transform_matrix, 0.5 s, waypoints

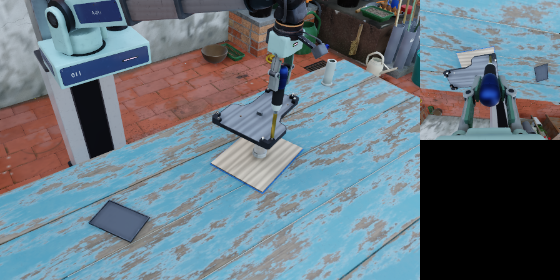R 772 287 390, -2 0 -100, 19 -98 0, 34. Base. Camera 1347 -303 878, -64 42 -65, 55 83 0
matrix: 0.982 0.186 -0.025 0.772 0.186 -0.983 -0.004 0.287 -0.025 -0.001 -1.000 0.390; gripper: 0.034
base: 0.000 0.000 0.000

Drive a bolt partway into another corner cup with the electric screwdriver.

matrix: 0.982 0.186 -0.026 0.773 0.186 -0.983 -0.004 0.287 -0.026 -0.001 -1.000 0.387; gripper: 0.000
